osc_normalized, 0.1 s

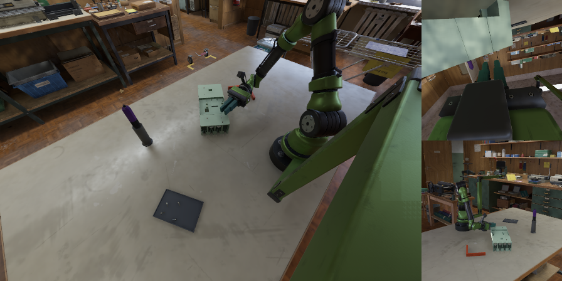R 321 71 107, 0 98 -21, -100 0 3, 13. Camera 31 449 536, 41 -41 -81, -71 -71 0

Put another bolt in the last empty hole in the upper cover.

[0.000, 0.000, 0.000, 0.000, 0.000, 0.000, 0.72]
